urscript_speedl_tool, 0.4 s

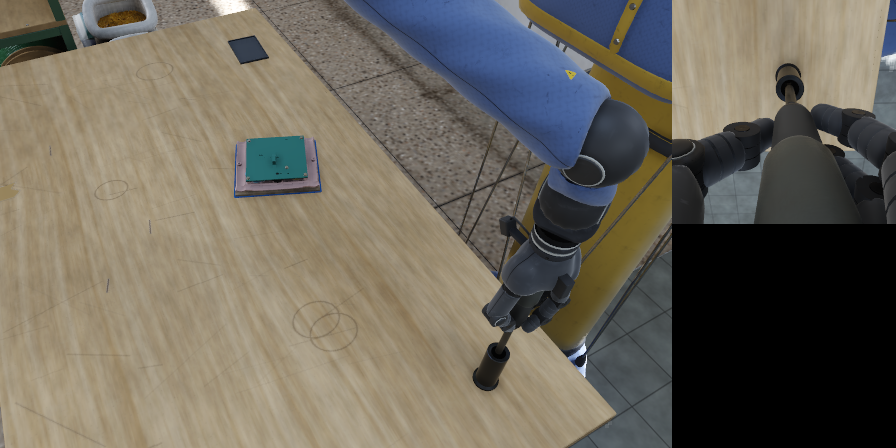R 285 704 431, 1 100 -1, 91 0 40, 14, tips 0 -16 176, 15 29 178, -15 13 176. Base. Camera 1696, 1 75 66, 100 -1 0

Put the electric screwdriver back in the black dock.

speedl(in_tool([-0.001, 0.001, 0.072, 0.00, 0.00, 0.00]), a=5)
rq_move(254)
set_thumb([0.000, 0.000, 0.000])
set_index([0.000, 0.000, 0.000])
set_middle([0.000, 0.000, 0.000])
set_base([0.000, 0.000, 0.000])
